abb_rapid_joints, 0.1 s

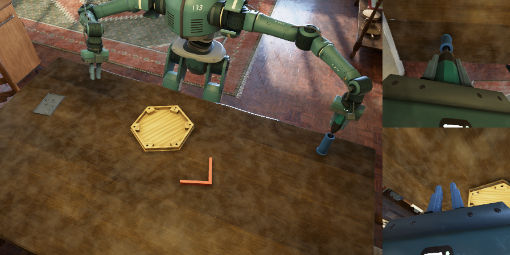R joints 50 65 -43 121 65 -91 -16, 454 -302 222, 37 0 -93, -82 47 -32, 18. L joints 103 86 -110 43 -84 86 -54, 297 755 190, 0 0 -100, -19 -98 0, 34. Torso joints 399. Base. Camera 1258 502 1111, -59 -24 -77, -38 92 0
T_ROB_R: MoveAbsJ [50.2,64.9,-43.0,120.7,65.5,-91.5,-16.5], vmax, fine, tool0;
T_ROB_R: g_MoveTo 18.2;
T_ROB_L: MoveAbsJ [103.0,85.8,-109.9,43.3,-84.3,86.0,-54.0], vmax, fine, tool0;
T_ROB_L: g_MoveTo 33.6;
Set_torso [399.4];
Set_base [0.0,0.0,0.0];

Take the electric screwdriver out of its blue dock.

T_ROB_R: MoveAbsJ [49.7,61.7,-45.7,109.6,66.0,-91.4,-25.0], vmax, fine, tool0;
T_ROB_L: MoveAbsJ [108.7,85.8,-105.3,43.1,-91.6,93.3,-53.9], vmax, fine, tool0;
T_ROB_L: g_MoveTo 0.0;
